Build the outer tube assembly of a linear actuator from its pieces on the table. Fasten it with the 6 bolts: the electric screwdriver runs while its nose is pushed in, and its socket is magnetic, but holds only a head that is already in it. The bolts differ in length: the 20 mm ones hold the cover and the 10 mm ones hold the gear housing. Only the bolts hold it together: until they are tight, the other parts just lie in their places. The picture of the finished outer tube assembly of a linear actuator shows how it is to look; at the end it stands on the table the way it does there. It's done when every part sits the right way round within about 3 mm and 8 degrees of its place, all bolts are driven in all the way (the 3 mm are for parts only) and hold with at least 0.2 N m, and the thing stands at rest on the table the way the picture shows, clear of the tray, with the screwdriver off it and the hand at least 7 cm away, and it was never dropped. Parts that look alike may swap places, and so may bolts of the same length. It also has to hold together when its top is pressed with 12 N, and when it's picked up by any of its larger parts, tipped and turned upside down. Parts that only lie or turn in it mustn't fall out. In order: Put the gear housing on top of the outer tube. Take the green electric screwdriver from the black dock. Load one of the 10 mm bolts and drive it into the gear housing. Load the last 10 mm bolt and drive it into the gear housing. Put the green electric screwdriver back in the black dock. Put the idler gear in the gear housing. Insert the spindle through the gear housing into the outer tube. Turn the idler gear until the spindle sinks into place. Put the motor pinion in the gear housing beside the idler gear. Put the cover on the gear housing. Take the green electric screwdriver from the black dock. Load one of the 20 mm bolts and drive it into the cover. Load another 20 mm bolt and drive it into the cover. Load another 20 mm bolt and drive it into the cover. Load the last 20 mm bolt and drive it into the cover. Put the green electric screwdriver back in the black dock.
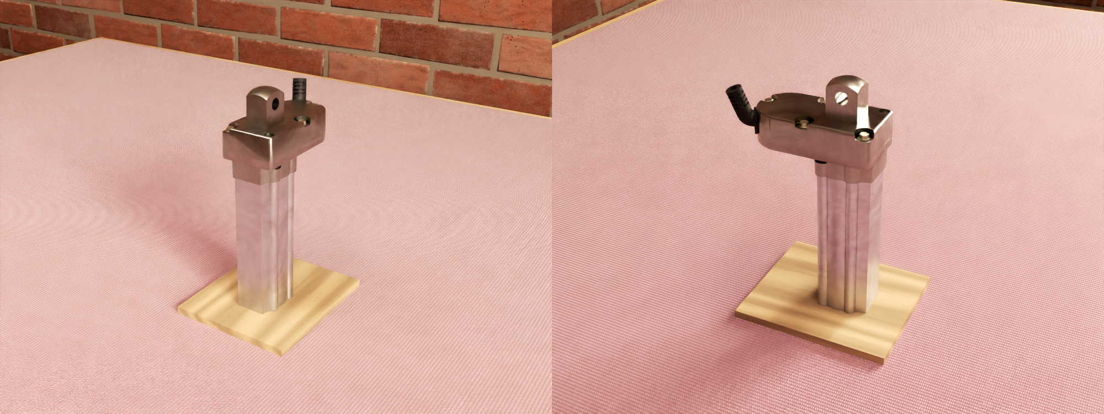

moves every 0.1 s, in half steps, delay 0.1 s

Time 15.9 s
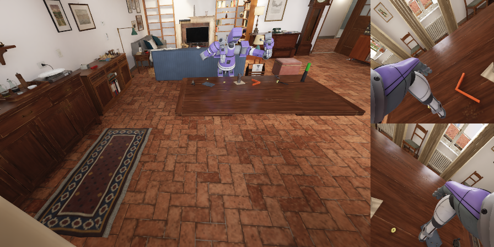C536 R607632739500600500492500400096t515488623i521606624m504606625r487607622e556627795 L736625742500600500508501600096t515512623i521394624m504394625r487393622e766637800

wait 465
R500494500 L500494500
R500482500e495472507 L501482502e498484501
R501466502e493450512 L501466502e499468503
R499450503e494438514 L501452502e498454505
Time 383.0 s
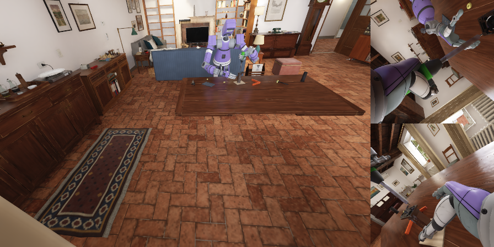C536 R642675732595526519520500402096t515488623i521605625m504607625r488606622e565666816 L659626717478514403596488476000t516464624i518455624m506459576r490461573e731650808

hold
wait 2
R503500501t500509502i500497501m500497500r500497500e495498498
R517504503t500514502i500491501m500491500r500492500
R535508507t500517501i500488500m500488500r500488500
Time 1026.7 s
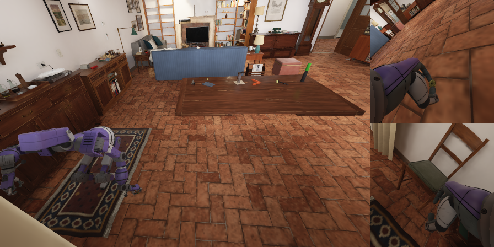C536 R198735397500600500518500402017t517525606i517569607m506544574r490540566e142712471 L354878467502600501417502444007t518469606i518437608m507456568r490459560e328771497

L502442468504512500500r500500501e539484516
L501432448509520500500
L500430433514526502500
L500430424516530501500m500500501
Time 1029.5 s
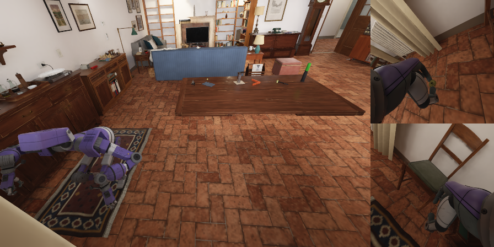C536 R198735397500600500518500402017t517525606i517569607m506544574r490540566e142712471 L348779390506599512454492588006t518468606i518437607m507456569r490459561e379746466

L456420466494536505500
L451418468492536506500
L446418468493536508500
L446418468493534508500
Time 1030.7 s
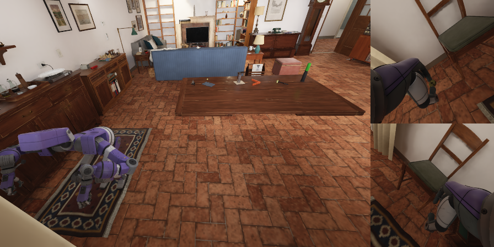C536 R198735397500600500518500402017t517525606i517569607m506544574r490540566e142712471 L326743376500600499507501600006t518468606i518437607m507456569r490459561e380734438

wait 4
R500498500 L500498500
R500494500 L500494500e502490499
R500486500 L500488500
R500478500e497468504 L500480500e501480497
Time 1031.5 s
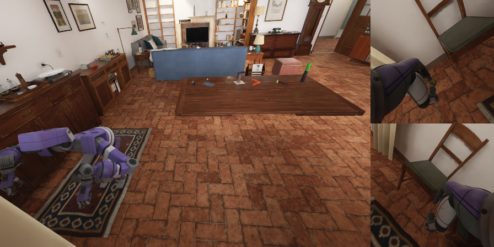C536 R198734397500600500518500402017t517525606i517569607m506544574r490540566e142712471 L326743376499600499507501600006t518468606i518437607m507456569r490459561e381733438

R500472500 L500472500e499474498
R501464502 L500462500e497466499
R501458502e498440510 L498458501e497462499
R500452500e499426512 L500452500e497456499
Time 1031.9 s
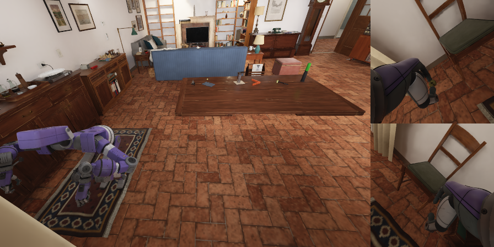C536 R198728398500600500518500402017t517525606i517569607m506544574r490540566e142703472 L326737376500600499507501600006t518468606i518437607m507456569r490459561e381728438

R500444500e499410516 L501444502e496450502
R500436500e502388521 L501436502e496440504
R501434502e503372525 L500434500e495434509
R500430500498500501500e508356525 L500430500e492428515
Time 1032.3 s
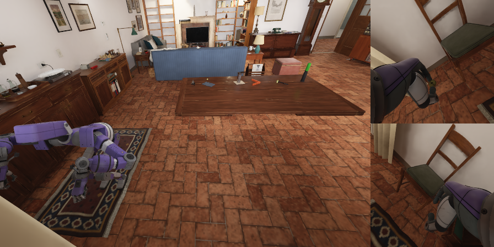C536 R198716398500600500518500402017t517525606i517569607m506544574r490540566e142683475 L326725376499600499507501600006t518468606i518437607m507456569r490459561e380717437

R500428500e511356522 L500428500498500501500e488424521
R500424500499500498500e509360513 L500424500e485420528
R500422500e504366509 L500422500e479416530
R500422500e501370502 L497420499e473414536
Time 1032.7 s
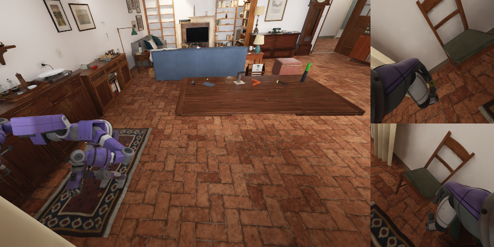C536 R198700398499600500519500402017t517525606i517569607m506544574r490540566e145652481 L326709376499600498507502600006t518468606i518437607m507456569r490459561e381701437

R498420501e494370496 L499420498e468412540
R498420501e488372490 L499420498e465412546
R498420501e482372486 L499420498e460412549
R498426501e475376481 L499424498e454418552
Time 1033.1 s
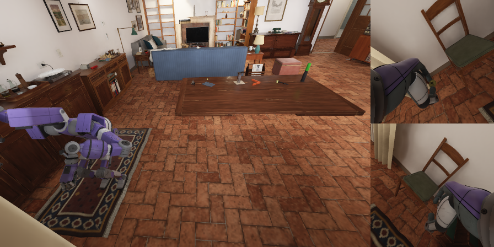C536 R198683398499600500519500402017t517525606i517569607m506544574r490540566e151628484 L326692376499600497507503600006t518468606i518437607m507456569r490459561e382684437

R498426501e469376477 L499424498e451422553
R498424501e463374474 L499422498e449422554
R498426501e456376470 L497426499e447426555
R499432503e451378468 L497432499e444430554
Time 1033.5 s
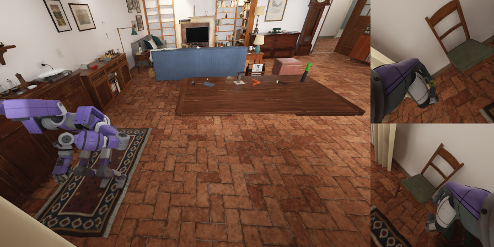C536 R198667397499600500518500402017t517525606i517569607m506544574r490540566e156609486 L326676376499600497507503600006t518468606i518437607m507456569r490459561e382667438

R499436503e448378468 L497436499e444436554
R499440503e445380465 L499438498e442440555
R497444504e439384463 L499444498e442446555
R497448504e438388464 L499448498e444450554
